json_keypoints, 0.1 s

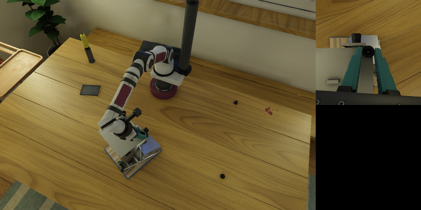R 431 80 222, -40 24 -89, 50 86 0, 23. Camera 768 315 1054, -51 -23 -83, -41 91 -1
{"arm": {"points": [478.4, 51.2, 328.7, 419.7, 61.2, 222.4, 441.3, 98.1, 222.5]}}

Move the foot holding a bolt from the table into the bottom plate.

{"arm": {"points": [473.3, 53.1, 326.6, 420.1, 72.9, 220.4, 430.3, 90.4, 220.5]}}
